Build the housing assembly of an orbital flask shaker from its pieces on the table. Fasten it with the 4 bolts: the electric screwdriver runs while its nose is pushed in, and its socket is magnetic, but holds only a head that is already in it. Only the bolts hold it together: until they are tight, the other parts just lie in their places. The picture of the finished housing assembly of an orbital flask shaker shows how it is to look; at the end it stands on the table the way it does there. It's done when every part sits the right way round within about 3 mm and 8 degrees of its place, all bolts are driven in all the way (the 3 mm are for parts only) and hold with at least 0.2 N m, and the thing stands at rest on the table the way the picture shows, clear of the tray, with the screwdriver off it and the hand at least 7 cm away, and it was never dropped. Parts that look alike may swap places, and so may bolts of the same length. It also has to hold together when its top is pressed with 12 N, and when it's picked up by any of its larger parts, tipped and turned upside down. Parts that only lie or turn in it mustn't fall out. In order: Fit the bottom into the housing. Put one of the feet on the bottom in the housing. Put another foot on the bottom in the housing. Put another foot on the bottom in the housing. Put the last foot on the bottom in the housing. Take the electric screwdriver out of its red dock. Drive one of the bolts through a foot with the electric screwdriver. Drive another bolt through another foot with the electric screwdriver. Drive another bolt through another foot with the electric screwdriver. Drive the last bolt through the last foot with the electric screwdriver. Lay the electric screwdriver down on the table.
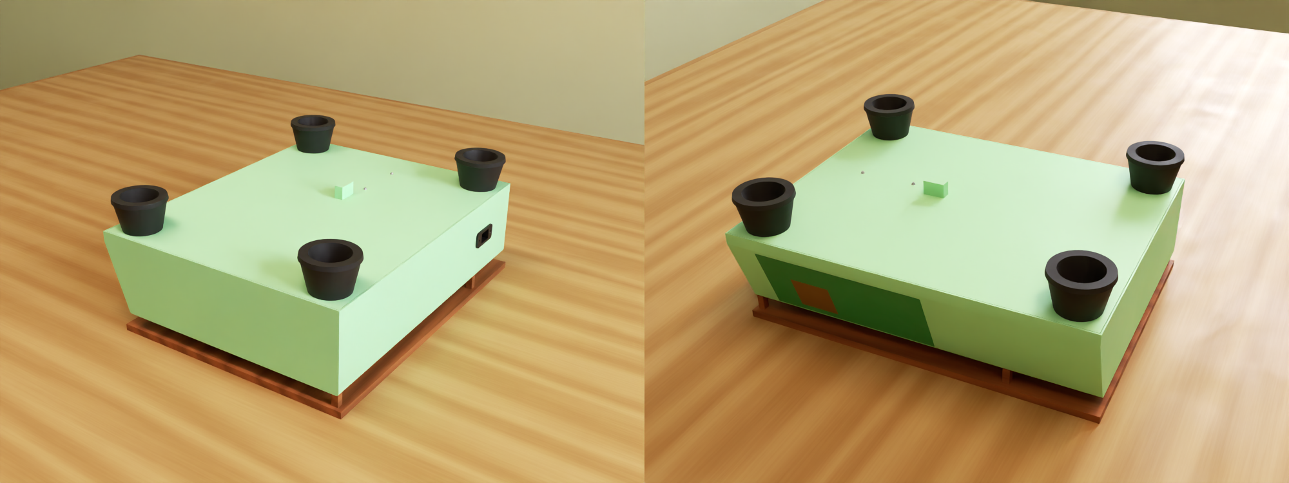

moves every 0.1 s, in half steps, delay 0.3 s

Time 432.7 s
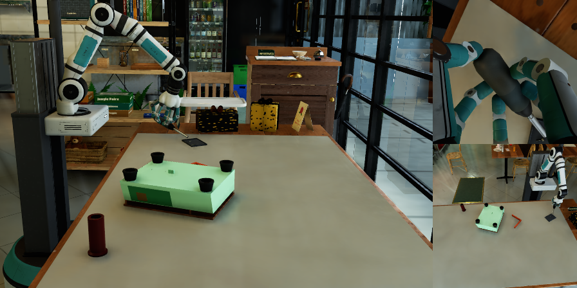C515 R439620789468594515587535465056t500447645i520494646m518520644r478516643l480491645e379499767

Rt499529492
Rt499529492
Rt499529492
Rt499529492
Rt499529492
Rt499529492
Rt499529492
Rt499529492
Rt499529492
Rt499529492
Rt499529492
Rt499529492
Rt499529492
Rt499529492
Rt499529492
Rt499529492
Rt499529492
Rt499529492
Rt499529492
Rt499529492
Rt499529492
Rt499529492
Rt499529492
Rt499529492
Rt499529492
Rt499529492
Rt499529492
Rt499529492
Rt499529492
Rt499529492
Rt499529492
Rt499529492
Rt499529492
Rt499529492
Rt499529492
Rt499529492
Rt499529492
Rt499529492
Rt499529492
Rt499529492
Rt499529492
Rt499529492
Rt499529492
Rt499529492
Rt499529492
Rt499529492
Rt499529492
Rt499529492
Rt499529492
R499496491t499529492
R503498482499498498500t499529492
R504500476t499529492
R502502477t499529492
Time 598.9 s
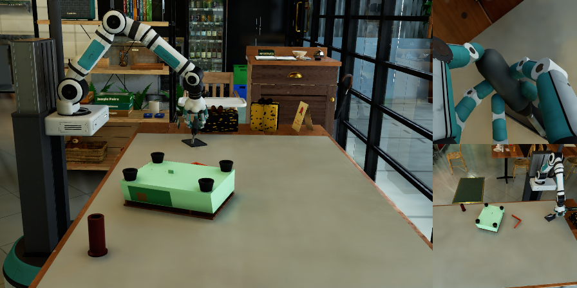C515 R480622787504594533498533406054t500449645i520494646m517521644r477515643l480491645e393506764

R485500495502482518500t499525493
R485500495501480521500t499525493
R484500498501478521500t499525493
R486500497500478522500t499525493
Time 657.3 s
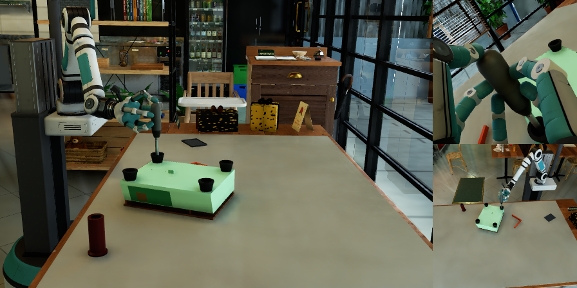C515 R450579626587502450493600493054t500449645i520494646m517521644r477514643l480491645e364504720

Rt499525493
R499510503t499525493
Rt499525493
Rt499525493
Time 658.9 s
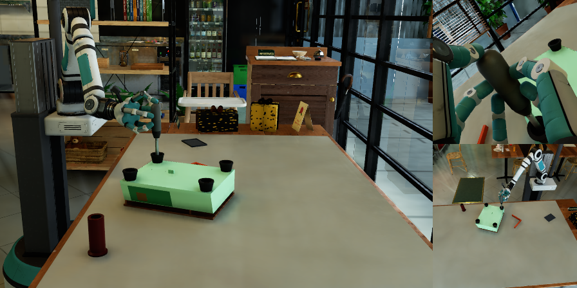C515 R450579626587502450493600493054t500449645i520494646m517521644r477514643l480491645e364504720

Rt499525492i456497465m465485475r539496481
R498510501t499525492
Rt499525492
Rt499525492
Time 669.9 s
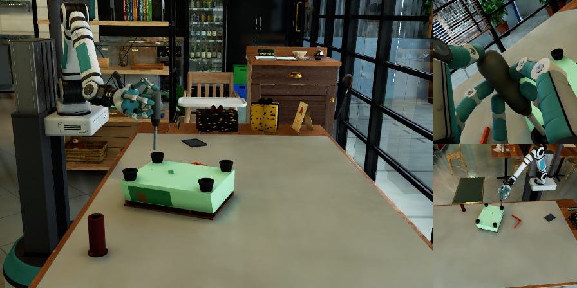C515 R450569627589506454484597483054t500450645i520494646m517522645r477515643l480492645e360500727

R498520530458476534500t499524493
R498520530458474531500t499524493
R497522528458474531500t499524493
R496524527460472530500t499524493
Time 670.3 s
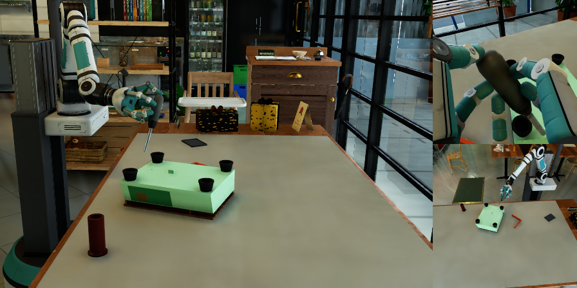C515 R449574634593517466467580450054t500450645i520494646m517522645r477515643l480492645e358499727

R496522527459470529500t499524493
R497520525459470529500t499524493
R497520525458470527500t499524493
R496518527460468526500t499524493
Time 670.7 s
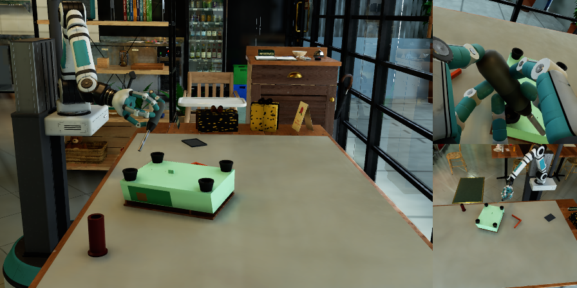C515 R449580640593529479466551421054t500450645i520494646m517522645r477515643l480491645e358499727

R495518525461466525500t499524493
R496518524460464523500t499524493l542503467
R497522525460464523500t499524493
R497524525460464523500t499524493
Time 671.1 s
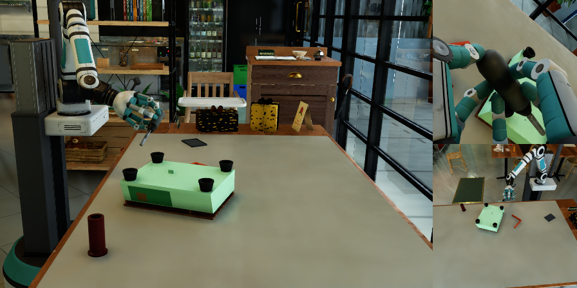C515 R448585645590542490481518403054t500450645i520494646m517522645r477515643l480491645e358499728

R499524524462462522500t499524493
R501524523463460519500t499524493
R499522524463460519500t499524493r540495480
R498520527463458519500t499524493
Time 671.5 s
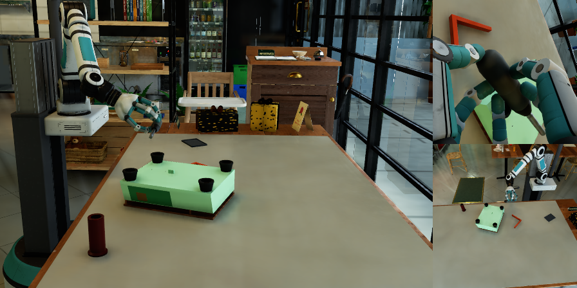C515 R447591651583555500509486401054t500450645i520494646m517522645r477515643l480491645e359500727

R498520527464458518500t499524493
R497522525466458517500t499524493
R497522525466456517500t499524493
R497522525468454516500t499524493
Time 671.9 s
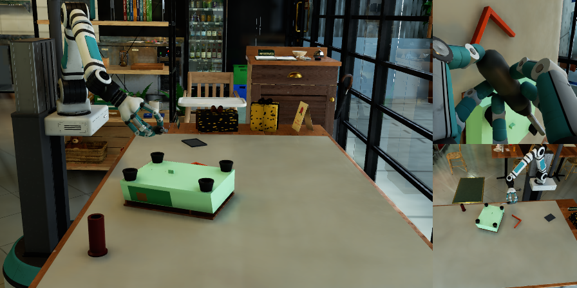C515 R447597657573568507542464417054t500450645i520494646m517522645r477515643l480491645e361500728

R496520524469454515500t499524493
R498520523470454517500t499524493
R499520524470452517500t499524494
R499522524471450514500t499524494
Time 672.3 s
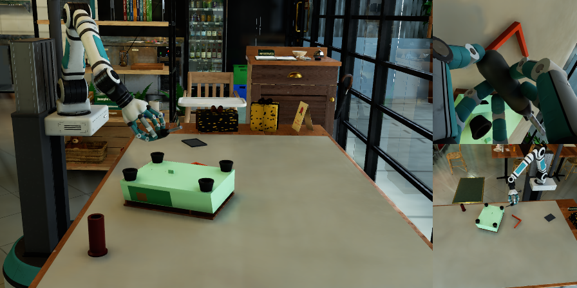C515 R446603662561578513571453448054t500450645i520494646m517522645r477515643l480491645e363500728

R499522524473452513500t499524493
R498522523475452513500t499524493
R499522524476450515500t499524493
R501520523476448515500t499524493
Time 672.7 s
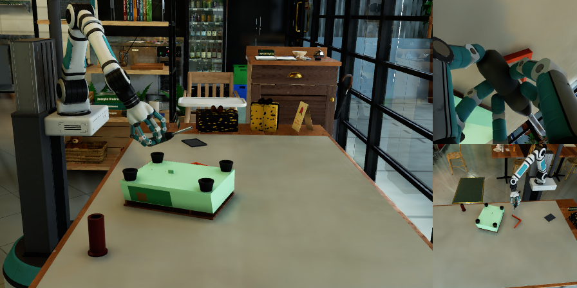C515 R446610668544589514590456494054t500450645i520494646m517522645r477515643l480491645e366501729

R501520523478448514500t499524493
R501522523480448513500t499524493
R499524524481448512500t499524493
R499524524483448514500t499523493
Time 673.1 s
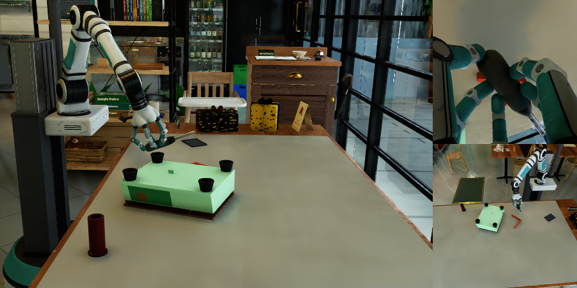C515 R445615672530594513589467532054t500450645i520494646m517522645r477515643l480491645e370502730

R499524524483446514500t499523493
R498526523485446514500t499523493
R496528524486448516500t499523493
R497530521490454514500t499523493
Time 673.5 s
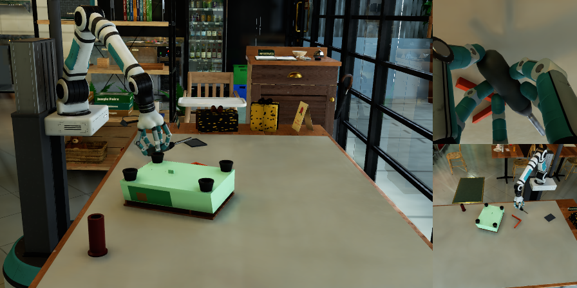C515 R445621677515598509570483569054t500450645i520494646m517521645r477515643l480491645e375503731

R496528517492464510500t499523493
R497528507496482505500t499523493
R498526501t499523493
R499514498t499523493
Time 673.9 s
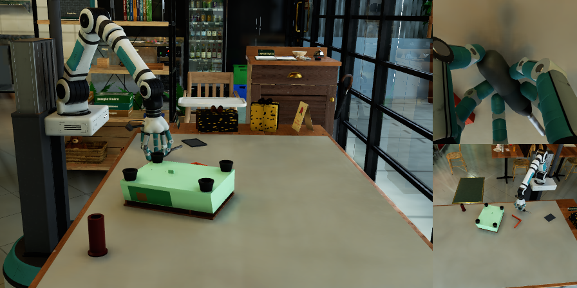C515 R444628681503600503543496590054t500451645i520494646m517522645r477515643l480491645e380505731

R498502501502500499500t499523493
R498496501t499523493
Rt499523493
Rt499523493
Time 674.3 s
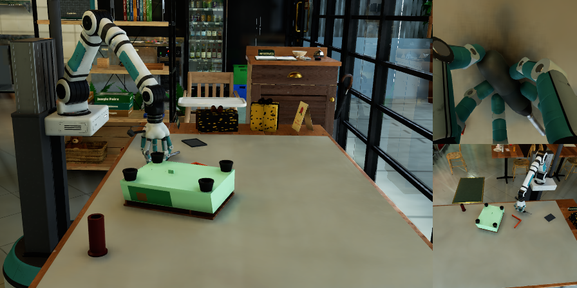C515 R444633681502600503541496591054t500451645i520494646m517522645r477515643l480491645e382507730

Rt499523493
R498498501t499523493l541503468
R499500503t499523493
R499502503t499523493
R499504503t499523493
R498504501t499523493
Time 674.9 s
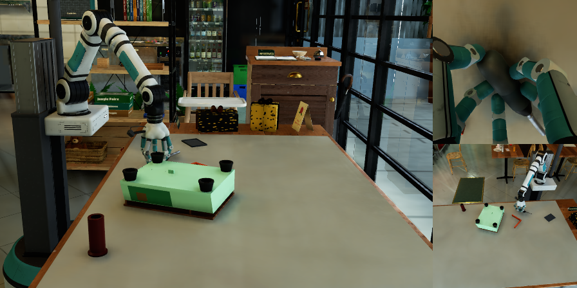C515 R444633681502600504541496591054t500451645i520494646m517522645r477515643l480492645e382507730

R498496501t499523493
Rt499523493
Rt499523493
Rt499523493
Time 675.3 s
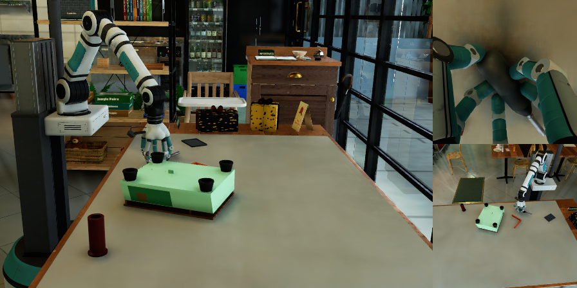C515 R444633681502600504541496591054t500451645i520494645m517521644r477515643l480491645e382507730

Rt499523493
Rt499523493
Rt499523493
R500498500t499514497i468499479m477488486r527493488l528502483
R500496500t500502500i494499498m496498499r505499499l506500498
Rt500499500i500499500m500501500r499500500l500499500
Ri500499500r499501500l500499500
Rt500500499i500499500m500501500
Rt500499500i500499499m500502500r500502500l500500499
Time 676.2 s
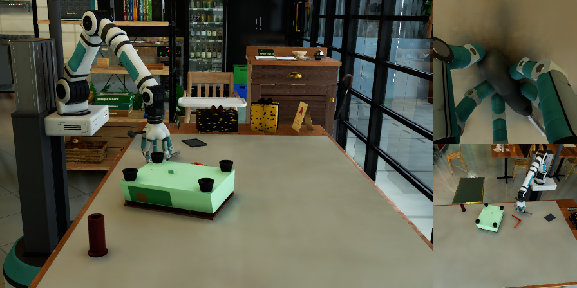C515 R445633681502600504541496591055t500449645i521495646m518522645r477515643l479492645e382507730

Rt500497500i503498499m502504500r498504500l497498499
Rt500491501i511495500m507513501r494515502l488496500
Rt500489501i519492500m511519501r493523503l480494501
Rt500488501i521492500m511518501r490522502l477494501
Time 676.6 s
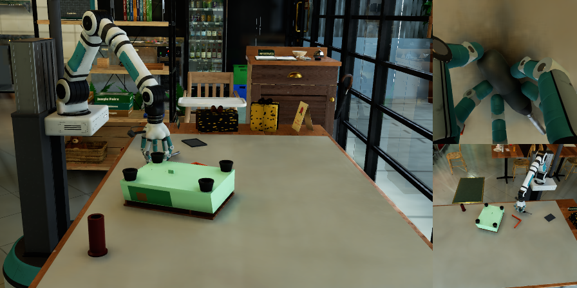C515 R445633681502600504541496591058t500448645i522495646m519523645r476516643l477491645e382507730

Rt500489501i521493501m510514501r493520502l477494501
Rt500489501i521493501m508511501r494515501l480495501
Rt500492500i517495500m506509500r496511500l486496500
Rt500496500
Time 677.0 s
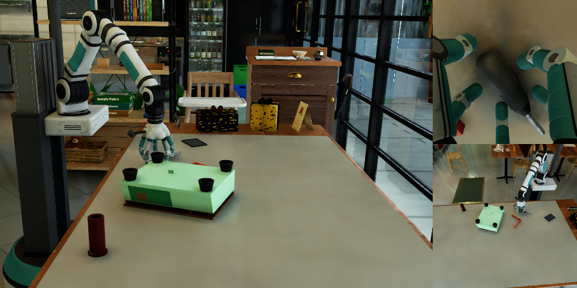C515 R445633681502600504541496591095t500435646i541487646m530541646r467538646l457485646e382507730

R498494501t500500499
R498488501t500502500m501501500
R498476501t500502500
R498458501t500502500
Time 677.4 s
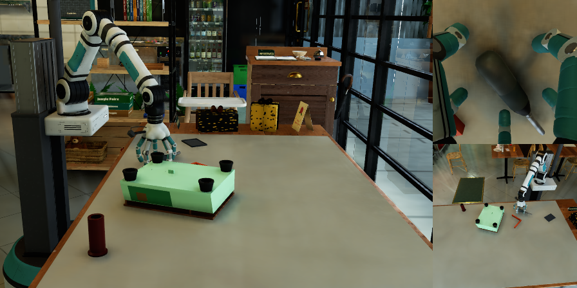C515 R445633681502600504541496591118t500426647i560481646m537551646r463551647l440481647e382507730

R498442501t500503500
R497426502t500503500
R496420500t500503500
R496424500t500503500
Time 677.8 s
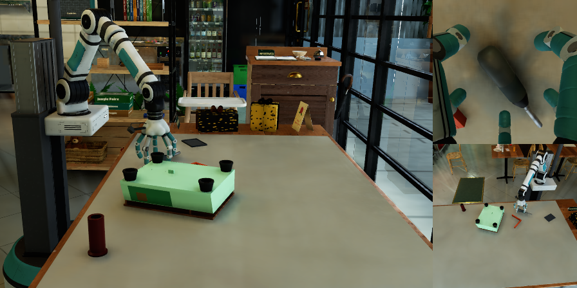C515 R445626681502600504541496591117t500428647i561481646m537552647r462552646l440480647e378504733

R497438502t500503500
R498458501t500503500
R499476498t500503500
R499488498t500503500
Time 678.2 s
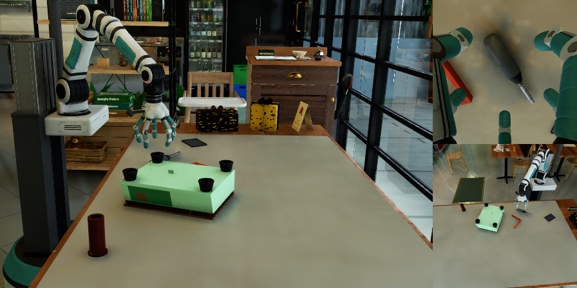C515 R444610681502600503541496591115t500432647i561481646m538552647r462552646l440480647e373500737

hold
hold
hold
hold
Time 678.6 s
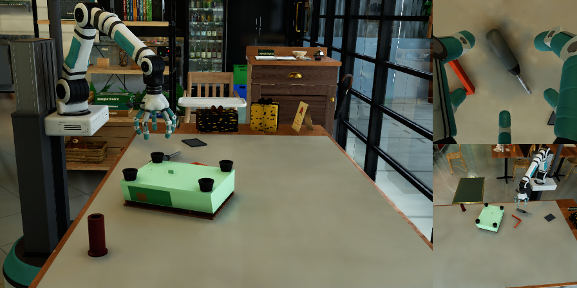C515 R444605681502600504541496591112t500436647i561481646m538552647r462552646l440480647e372499738

hold
hold
hold
hold
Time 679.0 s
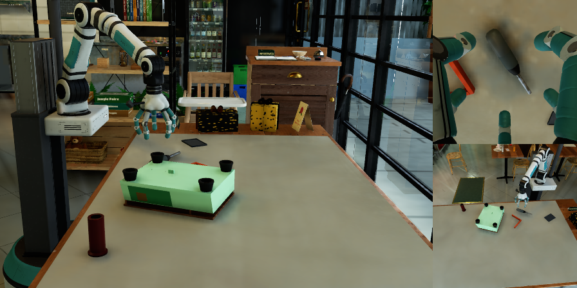C515 R444605681502600504541496591112t500436647i561481646m538552647r462552646l440480647e372499738

hold
hold
hold
hold
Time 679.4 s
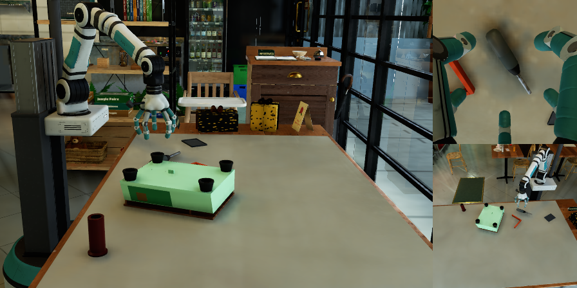C515 R444605681502600504541496591112t500436647i561481646m538552647r462552646l440480647e372499738

done
